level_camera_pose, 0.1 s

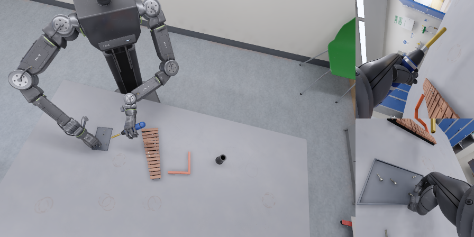R -442 1128 323, -7 100 6, 82 9 -56, 4, tips 14 27 91, 15 51 92, 5 36 62, -8 34 55, -17 33 50. L -198 1012 331, 35 74 -57, 29 50 82, 0, tips 14 -48 100, 18 -59 104, 4 -34 103, -10 -49 102, -23 -48 91. Base. Camera 1137, 5 92 40, 100 -5 0
R389782331493600506582509444004t500500500i500500500m500500500r500500500l500500500 L450753333535574443529550582000t500500500i500500500m500500500r500500500l500500500 B500500500

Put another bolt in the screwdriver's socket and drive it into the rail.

R389785331493600505582509444005 L450753333535575443529549582000t500488494i500503499m501505497
